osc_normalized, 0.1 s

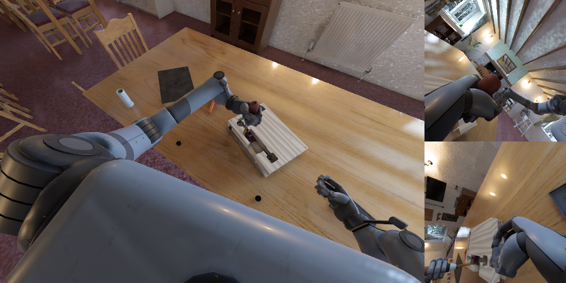R 359 -287 121, 36 93 1, 77 -29 -57, 0, tips 18 39 107, 24 50 109, 6 43 72, -13 41 64. L 434 -16 219, -91 -42 4, -42 91 -3, 0, tips 38 -59 105, 24 -37 71, 6 -36 70, -12 -32 65. Base. Head 21 62. Camera 110 23 648, 44 17 -88, 36 -93 0

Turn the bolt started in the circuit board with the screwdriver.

[0.000, 0.000, 0.000, 0.000, 0.000, 0.000, 1.00, 0.000, 0.000, 0.000, 0.000, 0.000, 0.000, 0.000, 0.000, 0.000, 0.000, 0.000, 0.000, 0.000, 0.001, 0.015, 0.000, 0.000, 0.000, 1.00, 0.000, 0.000, 0.000, 0.000, 0.000, 0.000, 0.000, 0.000, 0.000, 0.000, 0.000, -0.006, 0.000, 0.000, 0.000, 0.000, 0.000]
